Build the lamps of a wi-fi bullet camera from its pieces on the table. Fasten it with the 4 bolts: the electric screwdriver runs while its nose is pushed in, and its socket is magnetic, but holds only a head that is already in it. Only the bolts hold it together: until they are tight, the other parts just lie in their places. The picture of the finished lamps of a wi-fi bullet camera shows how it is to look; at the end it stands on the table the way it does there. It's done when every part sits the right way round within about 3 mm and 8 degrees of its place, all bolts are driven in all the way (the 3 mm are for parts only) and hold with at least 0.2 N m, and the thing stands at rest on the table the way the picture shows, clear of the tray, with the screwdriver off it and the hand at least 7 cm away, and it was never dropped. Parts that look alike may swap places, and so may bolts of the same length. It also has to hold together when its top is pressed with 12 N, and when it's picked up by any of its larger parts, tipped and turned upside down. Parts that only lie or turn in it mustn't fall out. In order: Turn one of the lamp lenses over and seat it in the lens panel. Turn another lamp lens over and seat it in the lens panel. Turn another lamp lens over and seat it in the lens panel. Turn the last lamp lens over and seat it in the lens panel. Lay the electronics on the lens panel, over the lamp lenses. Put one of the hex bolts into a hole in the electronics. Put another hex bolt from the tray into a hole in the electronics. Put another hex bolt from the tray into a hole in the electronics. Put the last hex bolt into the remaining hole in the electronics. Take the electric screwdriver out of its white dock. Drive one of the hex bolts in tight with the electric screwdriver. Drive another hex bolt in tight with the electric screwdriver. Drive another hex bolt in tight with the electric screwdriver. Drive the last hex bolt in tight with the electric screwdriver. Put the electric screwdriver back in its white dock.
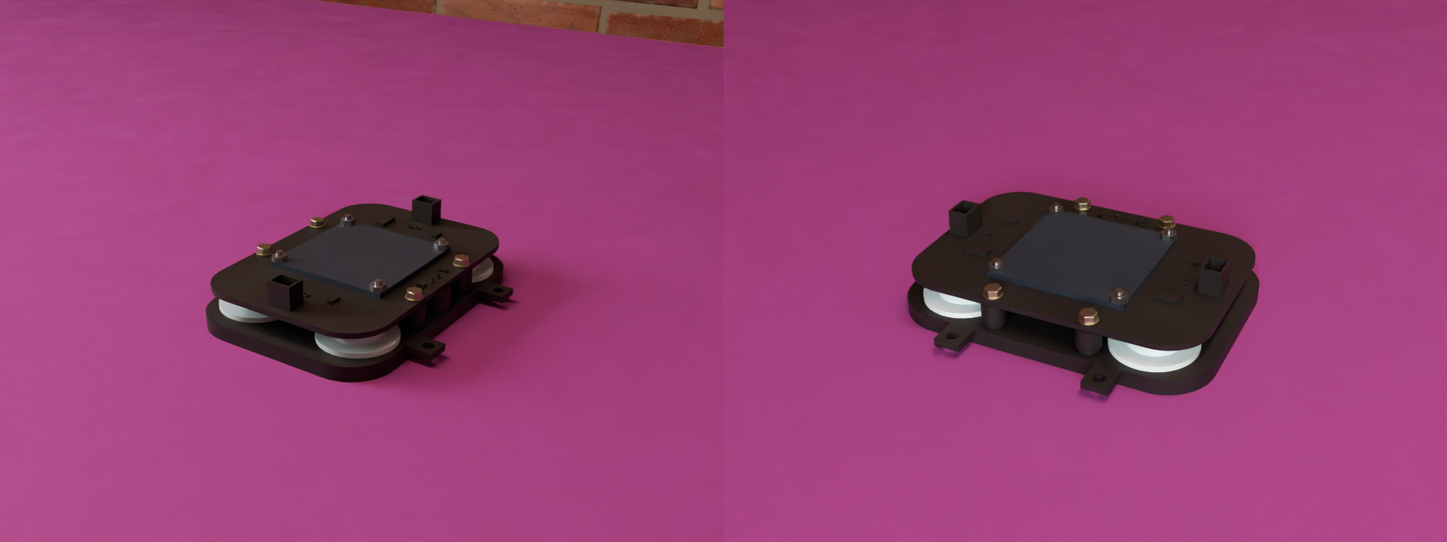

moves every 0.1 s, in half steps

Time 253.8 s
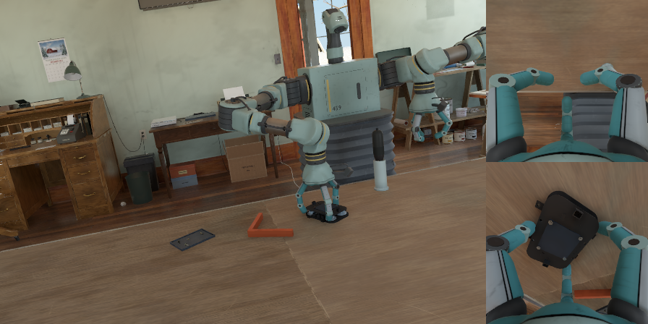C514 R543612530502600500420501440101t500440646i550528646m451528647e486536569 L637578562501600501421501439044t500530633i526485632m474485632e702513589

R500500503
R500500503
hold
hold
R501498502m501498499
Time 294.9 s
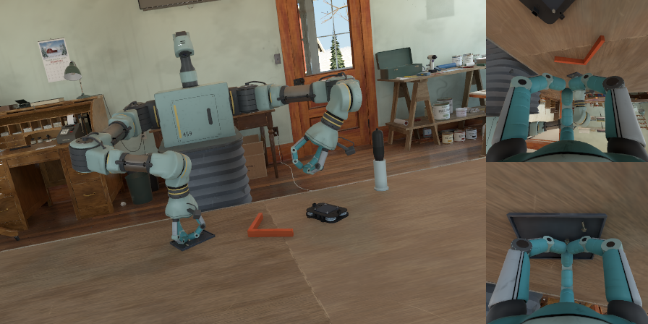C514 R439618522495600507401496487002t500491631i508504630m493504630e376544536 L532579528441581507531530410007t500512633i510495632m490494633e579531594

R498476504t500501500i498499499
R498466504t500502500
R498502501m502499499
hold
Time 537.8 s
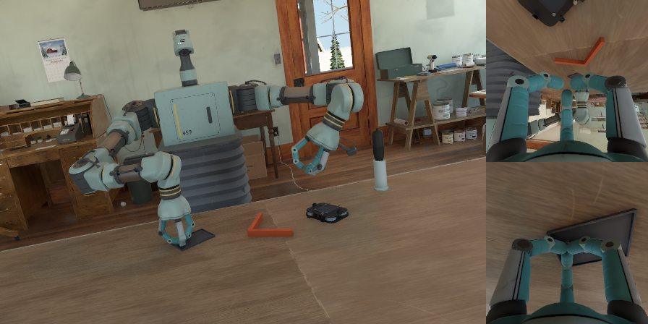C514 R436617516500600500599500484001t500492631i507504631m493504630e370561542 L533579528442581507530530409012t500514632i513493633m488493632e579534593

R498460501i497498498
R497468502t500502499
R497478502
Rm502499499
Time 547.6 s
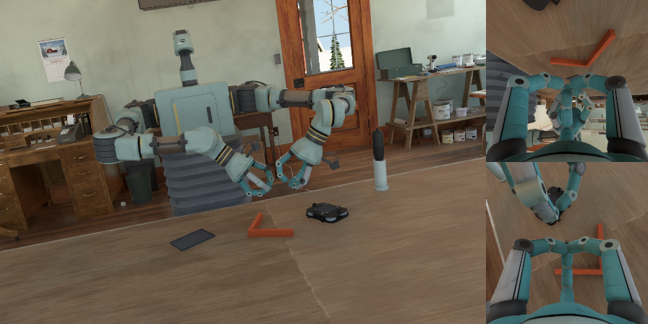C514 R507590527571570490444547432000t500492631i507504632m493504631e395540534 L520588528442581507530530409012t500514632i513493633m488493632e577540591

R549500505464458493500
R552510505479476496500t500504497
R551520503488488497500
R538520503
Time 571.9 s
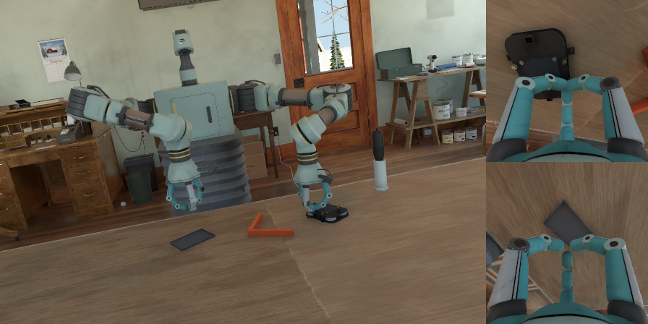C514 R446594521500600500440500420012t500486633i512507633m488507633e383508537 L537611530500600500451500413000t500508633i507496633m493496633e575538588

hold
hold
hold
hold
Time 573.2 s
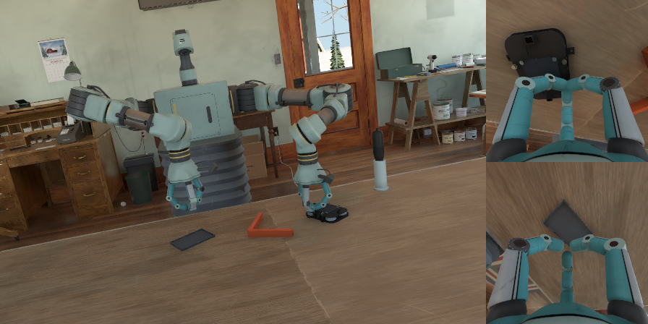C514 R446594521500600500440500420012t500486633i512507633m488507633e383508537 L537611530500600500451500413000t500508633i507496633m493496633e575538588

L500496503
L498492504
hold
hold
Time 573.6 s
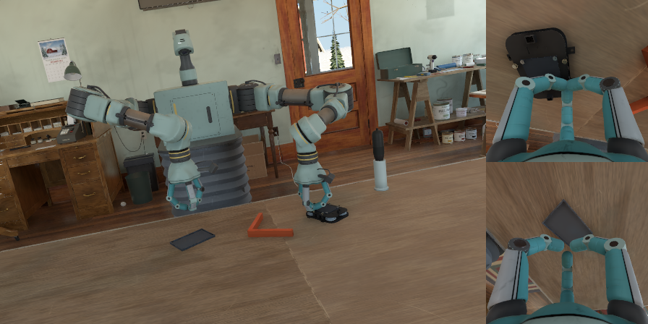C514 R446594521500600500440500420012t500486633i512507633m488507633e383508537 L537611530500600500451500413000t500508633i507496633m493496633e575538588

hold
hold
L498500501
L498502501
L498504501
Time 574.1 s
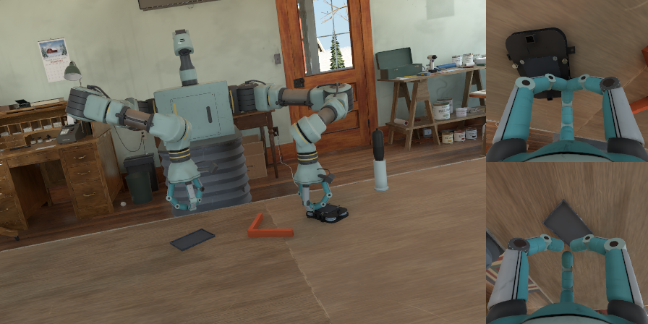C514 R446594521500600500440500420012t500486633i512507633m488507633e383508537 L537611530500600500451500413000t500508633i507496633m493496633e575538588

hold
L497500502
hold
hold
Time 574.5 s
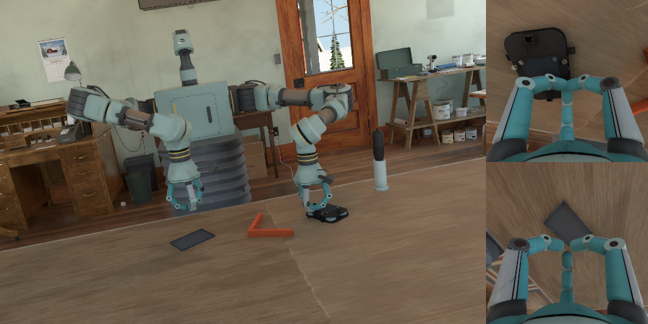C514 R446594521500600500440500420012t500486633i512507633m488507633e383508537 L537612531500600500451500413000t500508633i507496633m493496633e575539588

L498498501
hold
hold
hold
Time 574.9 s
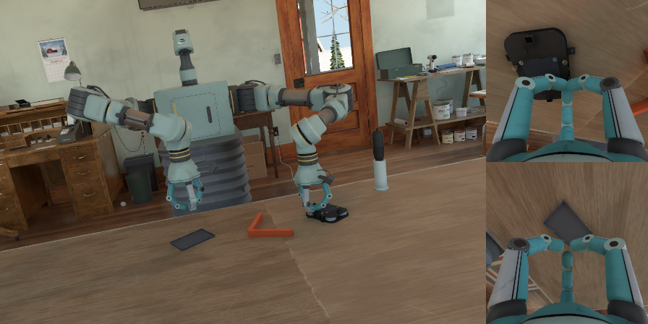C514 R446594521500600500440500420012t500486633i512507633m488507633e383508537 L537612530500600500451500413000t500508633i507496633m493496633e575539588

hold
hold
hold
hold
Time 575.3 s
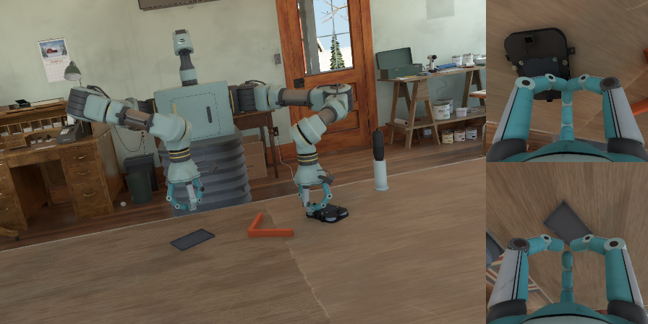C514 R446594521500600500440500420012t500486633i512507633m488507633e383508537 L537612530500600500451500413000t500508633i507496633m493496633e575539588

hold
hold
hold
hold
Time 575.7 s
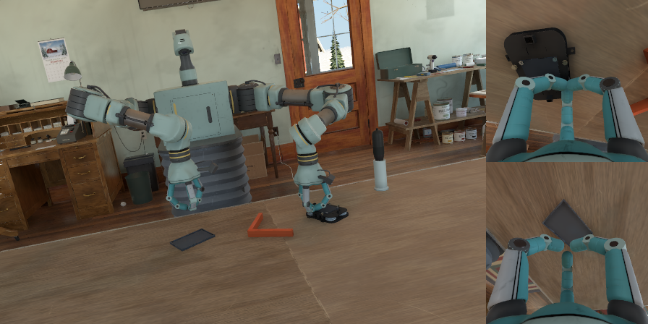C514 R446594521500600500440500420012t500486633i512507633m488507633e383508537 L537612530500600500451500413000t500508633i507496633m493496633e575539588

hold
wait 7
L498500504
hold
L498502504
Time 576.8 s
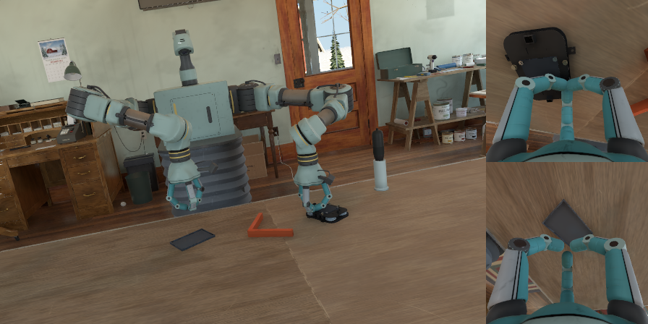C514 R446594521500600500440500420012t500486633i512507633m488507633e383508537 L537612531500600500451500413000t500508633i507496633m493496633e575539588

L498500501
hold
hold
hold
hold
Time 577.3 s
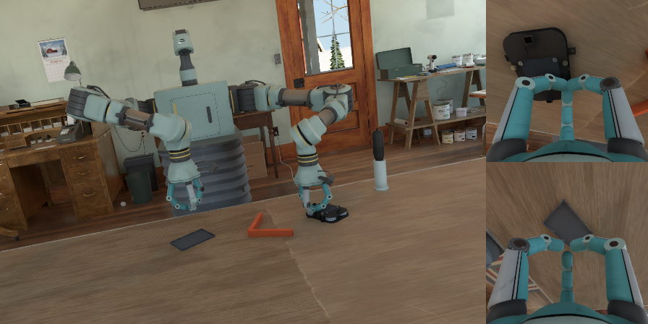C514 R446594521500600500440500420012t500486633i512507633m488507633e383508537 L537613531500600500451500413000t500508633i507496633m493496633e575539588

hold
hold
hold
hold
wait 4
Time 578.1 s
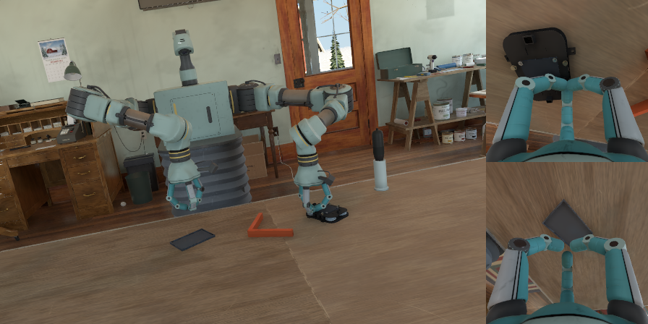C514 R446594521500600500440500420012t500486633i512507633m488507633e383508537 L537613531500600500451500413000t500508633i507496633m493496633e575539588

Lt500499499i498501499m502501499
Lt500501500i499500500m501500500
Lt500502500i501499500m499499500
Lt500503500i503498500m497498500
Lt500505500i506497500m494497500
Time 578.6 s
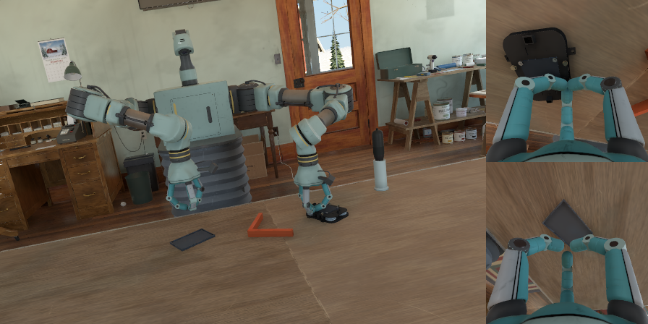C514 R446594521500600500440500420012t500486633i512507633m488507633e383508537 L537613531500600500451500413001t500509633i507496633m493496633e575539588

hold
Li503498500m497498500
hold
hold
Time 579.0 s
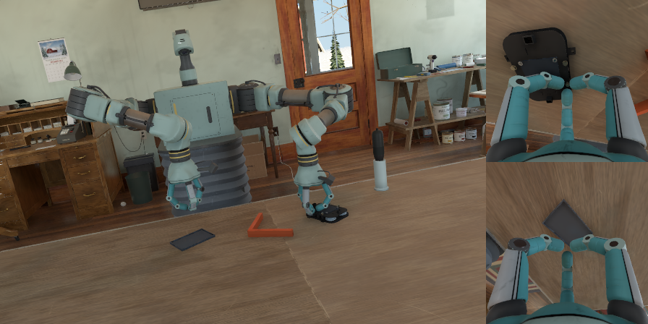C514 R446594521500600500440500420012t500486633i512507633m488507633e383508537 L537613531500600500451500413012t500514633i512493633m488493633e575539588

hold
hold
hold
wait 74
R500496503500502500500 L498492501
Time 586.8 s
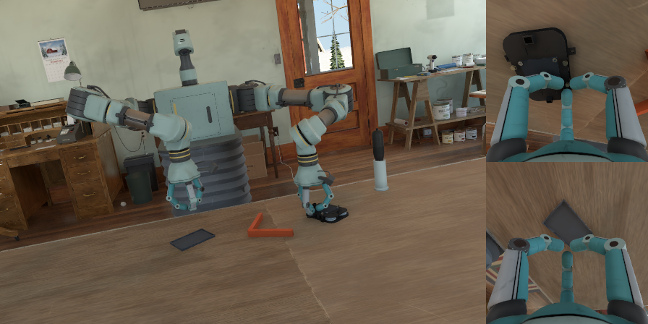C514 R446594521500600500440500420012t500486633i512507633m488507633e383508537 L537613531500600500451500413012t500514633i512493633m488493633e575539588

R498496504500508500500 L500474503
R498496504500516500500 L504450505500498500500t500505500i504498500m496498500
R497496505498522501500 L517422515500496500500t500513500i511494499m489494499
R495496504497522500500 L534402527500494500500t500519502i518490503m482490503
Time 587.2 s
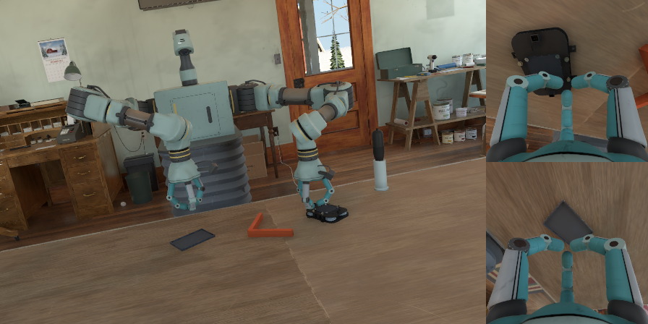C514 R446593521500600500435500424012t500486633i512507633m488507633e383508537 L538607531500600500452500412020t500519633i516491633m485491633e576536589

L552390538500492500500t500518508i520488511m480489511
R497496502499508498500 L566384545502492499500t500515510i514492510m484491511
R497496502500504500500 L577386549503490500500t500509508i509495507
L581388551503490500500
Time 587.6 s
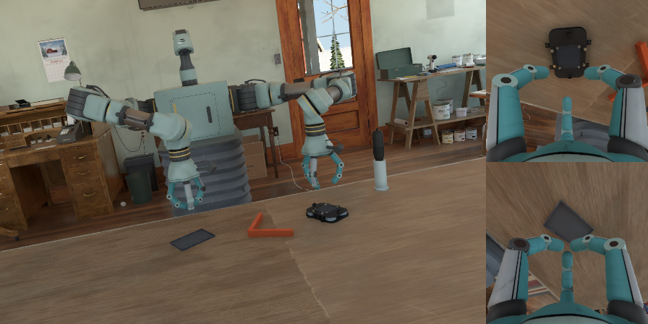C514 R446593521500600499430499428012t500486633i512507633m488507633e383508537 L547591537500600500455500411064t500539643i535480643m464480644e582527598

R497498502 L587394553503490500500t500503502
L592396555502490499500t500501500
L595400560502490499500
L596402564500490500500t500501500
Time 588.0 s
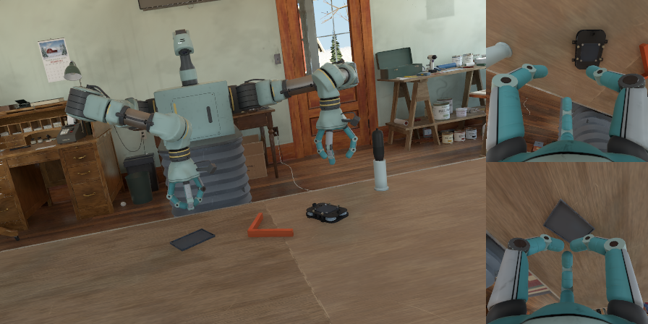C514 R446593521499600500430499429012t500486633i512507633m488507633e383508537 L561575545500600501460501408067t500541644i536479644m463479644e586521610

L599406568501490502500t500501500
L600408566503490500500
L603416567503490500500
R498498501 L603426567502490499500
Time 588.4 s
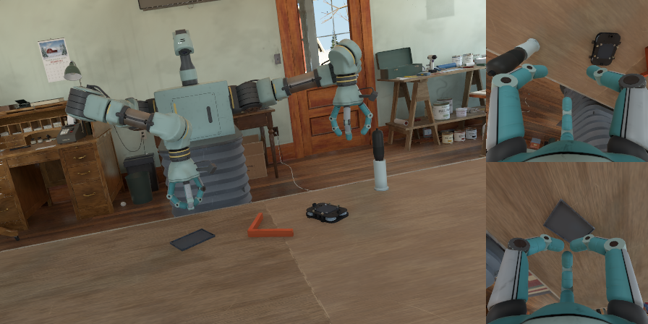C514 R446593521499600500430499429012t500486633i512507633m488507633e383508537 L577561555499600501465501406068t500542644i536479644m463479644e589517622

L607444569502490499500
L608464570502490499500
L601486564502492499500
L584508556502494499500
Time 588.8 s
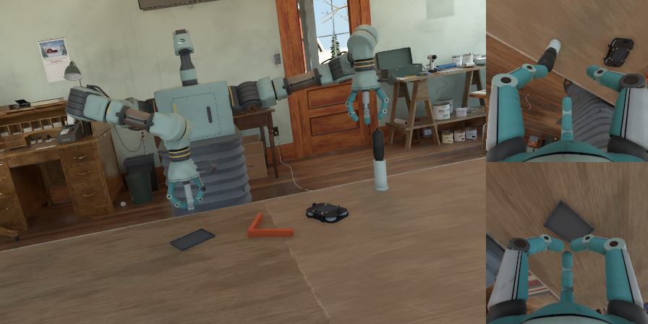C514 R446593521499600500430499429012t500486633i512507633m488507633e383508537 L592554564499600502470501405068t500542644i536479644m463479644e591517631

L555534538502496499500
L528560523
L510582513
L502596509
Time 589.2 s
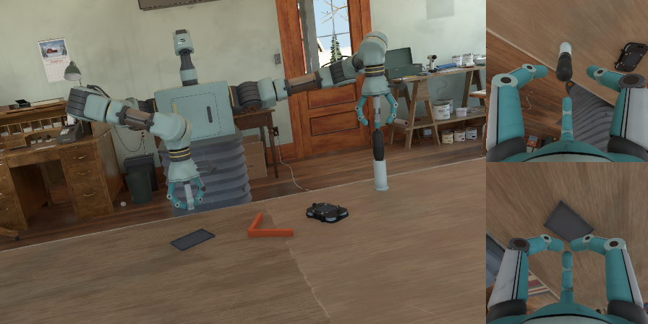C514 R446593521499600500430499429012t500486633i512507633m488507633e383508537 L601562569499600502472502404068t500542644i536479644m463479644e591521635

L498602507
L498600507
L498588507
L498568507
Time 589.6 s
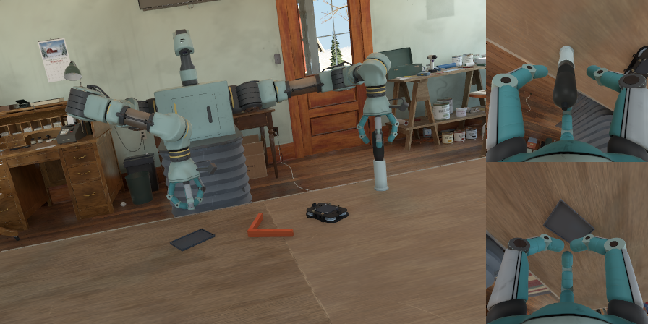C514 R446593521499600500430499429012t500486633i512507633m488507633e383508537 L602578570499600503472503404068t500542644i536479644m463479644e592526638

L498540504
L498518504
hold
hold
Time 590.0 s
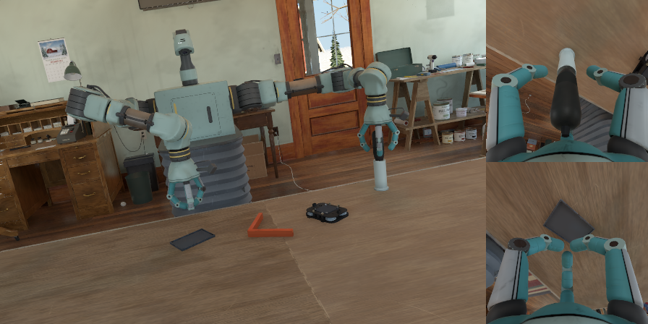C514 R446593521499600500430499429012t500486633i512507633m488507633e383508537 L602583570499600502472502404068t500542644i536479644m463479644e592527639

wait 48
L497498502t500497497i497501496m503502496
L495504504t500492494i490506489m511506489
L494512505t500489489
L495518507t500492496i497501500m502501500
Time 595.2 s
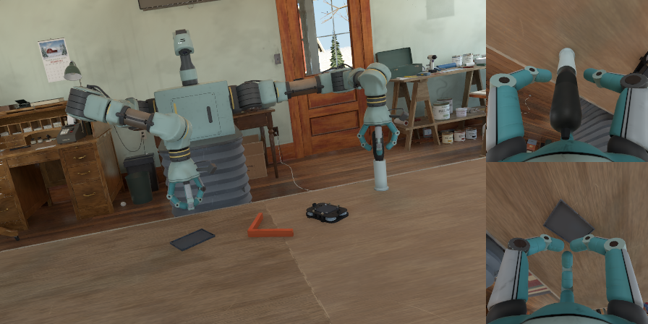C514 R446593521499600500430499429012t500486633i512507633m488507633e383508537 L601584571499600502472502404049t500534638i528484635m472484635e592528640

L495520507t500499500i500499502m499499502
L497518505t500502502i500499502m499499502
L497514505m501501499
Lt500500498i499501498m502501498
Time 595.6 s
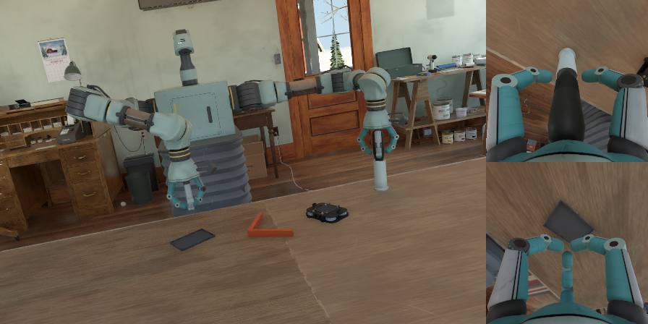C514 R446593521499600500430499429012t500486633i512507633m488507633e383508537 L601587571499600502472502404050t500533637i528483637m472483637e592528640

L497504502t500499498i499501498m502501498
Li499501498m501501498
L498500501501500502500
Lm500500499
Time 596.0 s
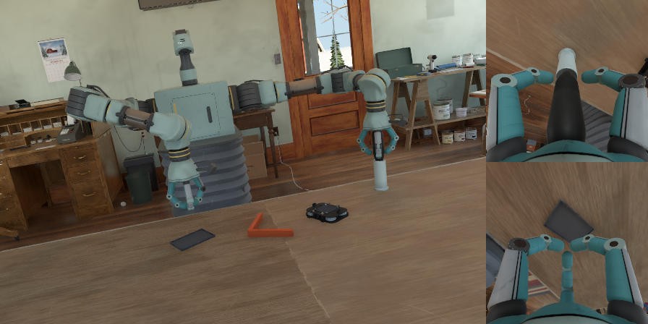C514 R446593521499600500430499429012t500486633i512507633m488507633e383508537 L601588571499600503472502404046t500532635i526485635m473485635e592528640

Lt500499499i500500499
L497498502500500500500m501500499
Lt500499499i499501499
Lt500499499i499501499m501501499
Li499501499m501501499
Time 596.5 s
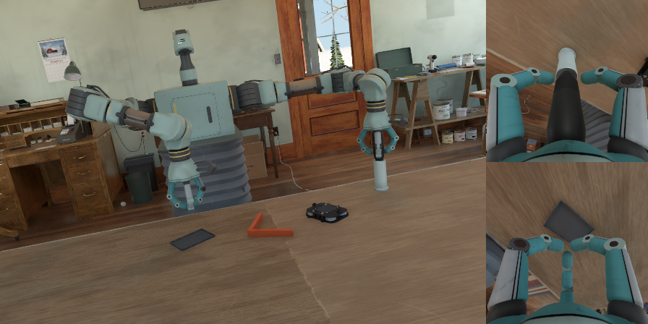C514 R446593521499600500430499429012t500486633i512507633m488507633e383508537 L601588571498600503472502404043t500531634i525485633m475485633e592528640

Lt500499499i500500499m500500499
Lt500499499
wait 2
Lt500499500i497502500m503502500
Lt500493500i495503500m505503500
hold
Li495503500m505503500
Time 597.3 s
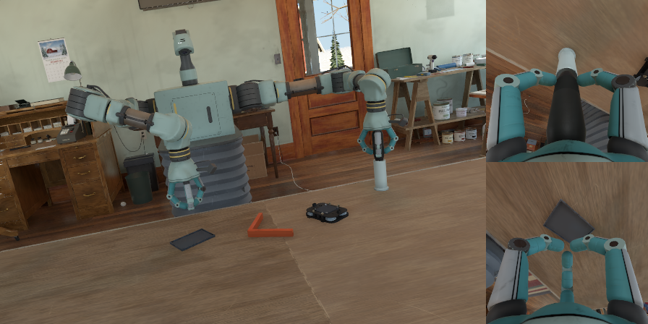C514 R446593521499600500430499429012t500486633i512507633m488507633e383508537 L601588571499600503472502404034t500525633i522487633m478488633e592528640

Lt500499500i500500499m505503500
Lt500500499i497502498m503502498
Lt500496497i491505495m507504495
Lt500492495i486508492m511506492
L498498501t500491495i486508491m512507492
L498498501
hold
Li487508492
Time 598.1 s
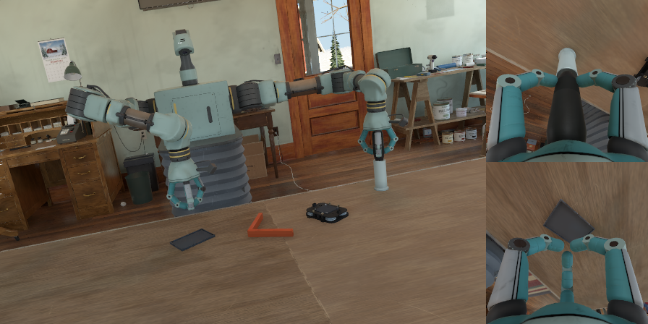C514 R446593521499600500430499429012t500486633i512507633m488507633e383508537 L601588571498600503472502404030t500523632i521488632m481490632e592528640

hold
hold
hold
hold
hold
hold
hold
hold
Li488509492
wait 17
L498494501
L497474502
L497450502
L497416502
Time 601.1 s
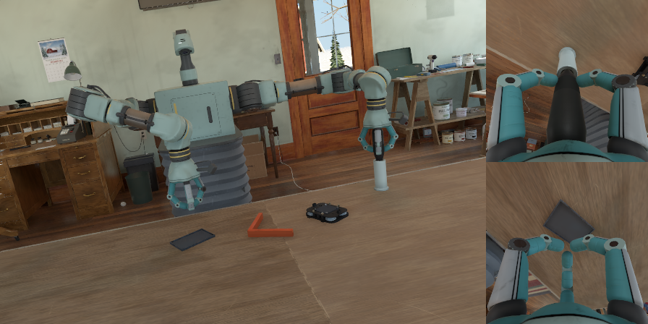C514 R446593521499600500430499429012t500486633i512507633m488507633e383508537 L601586571498600503472502404030t500524632i521489632m481490632e592528640

L496390501i487509491
L497374500
L497372500
L499378498
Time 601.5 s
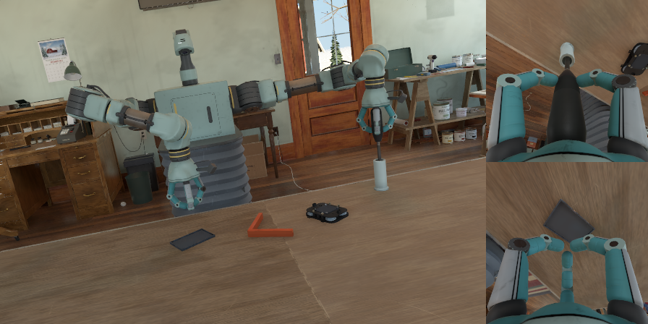C514 R446593521499600500430499429012t500486633i512507633m488507633e383508537 L601567571499600502472502404030t500524632i521489632m482489632e592525639

L499392498e496458472
L496416498m510506493
L493442498
L481472492
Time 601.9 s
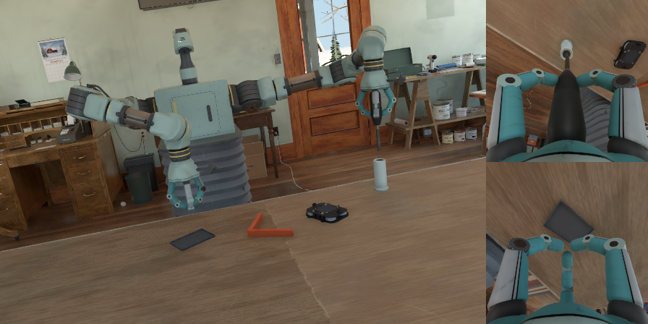C514 R446593521499600500430499429012t500486633i512507633m488507633e383507537 L601555571498600502472502404030t500524632i521489632m482489632e591520636

L465494484
L441512467
L419524454
L397532443499500498500
